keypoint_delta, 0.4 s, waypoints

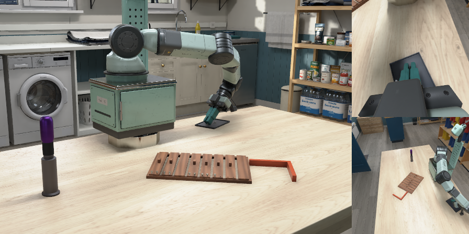R 146 461 1828, -51 71 -49, -69 0 73, 6. Camera 1243, 0 24 97, 100 -1 0

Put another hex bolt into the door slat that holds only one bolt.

R505488494492500507502500499
